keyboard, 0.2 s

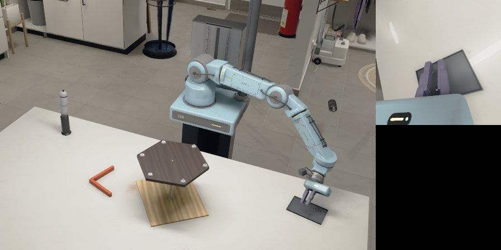R 539 1208 1297, -47 58 -66, -70 20 68, 12. Base. Camera 1266, 3 56 83, 100 -6 0

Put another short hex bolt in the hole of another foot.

> d19 f9 w2 i3 q9 j6
